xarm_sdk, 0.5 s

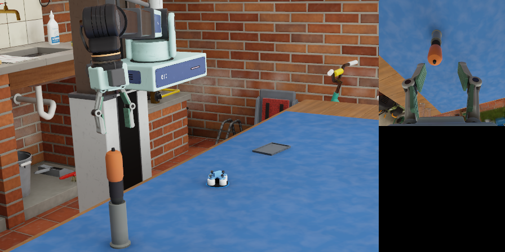R 570 -827 1038, 8 0 -100, 38 93 3, 58. Base. Camera 1467 -1854 1379, -55 80 -25, 83 55 -4
arm.set_servo_cartesian([569.6, -827.1, 1038.4, 178.5, 4.4, 157.7])
arm.set_gripper_position(511)
base.move(0.0, 0.0, 0.0)

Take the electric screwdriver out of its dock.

arm.set_servo_cartesian([576.8, -846.0, 1023.5, 180.1, 0.1, 179.9])
